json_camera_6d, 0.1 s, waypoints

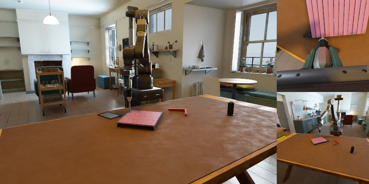R -63 -29 1288, 1 98 19, -28 18 -94, 33. Base. Camera 415, -1 -98 -19
{"arm": {"position": [-0.063, -0.029, 1.288], "rotation": [0.959, 0.046, -0.280, -0.283, 0.180, -0.942], "gripper": 0.033}, "base": [0.000, 0.000, 0.000]}

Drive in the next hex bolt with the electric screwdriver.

{"arm": {"position": [-0.063, -0.026, 1.290], "rotation": [0.959, 0.049, -0.280, -0.284, 0.186, -0.941], "gripper": 0.000}, "base": [0.000, 0.000, 0.000]}
